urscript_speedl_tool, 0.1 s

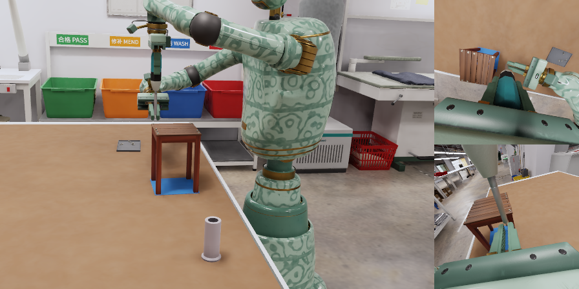R -196 378 1593, 20 34 -92, -98 0 -21, 7. L -193 216 1579, 0 100 0, -22 0 97, 34. Base. Camera 588, 1 28 96, 100 -5 0

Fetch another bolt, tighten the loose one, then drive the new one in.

speedl(in_tool([-0.063, 0.013, -0.093, -0.02, -0.18, 0.44]), a=5) # right
rq_move(235) # right
speedl(in_tool([-0.049, -0.045, -0.025, 0.00, 0.00, 0.00]), a=5) # left
rq_move(255) # left
set_base([0.000, 0.000, 0.00])
